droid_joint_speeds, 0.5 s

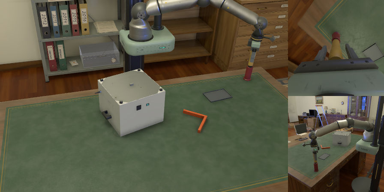R joints -76 71 -37 48 38 70 172, 372 624 156, -1 0 -100, 82 -58 -1, 62. Torso joints 590. Base. Camera 1849 -535 1065, -78 25 -57, 29 96 2

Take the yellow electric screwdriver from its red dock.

[0.00, -0.02, 0.00, 0.00, -0.01, 0.02, -0.03, 0.78, 0.000, 0.000, 0.000, 0.000]
